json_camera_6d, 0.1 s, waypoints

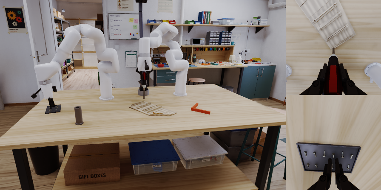R -653 61 1299, 11 93 34, -43 -26 86, 8. L 11 -138 1366, 0 95 30, -98 5 -17, 28. Camera 1245, 0 -96 -30
{"right": {"position": [-0.653, 0.061, 1.299], "rotation": [-0.896, 0.244, -0.370, -0.429, -0.263, 0.864], "gripper": 0.008}, "left": {"position": [0.011, -0.138, 1.366], "rotation": [0.175, 0.293, -0.940, -0.985, 0.048, -0.168], "gripper": 0.028}}

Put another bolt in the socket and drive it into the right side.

{"right": {"position": [-0.654, 0.070, 1.301], "rotation": [-0.891, 0.249, -0.380, -0.440, -0.265, 0.858], "gripper": 0.011}, "left": {"position": [0.012, -0.131, 1.367], "rotation": [0.180, 0.293, -0.939, -0.984, 0.048, -0.174], "gripper": 0.000}}
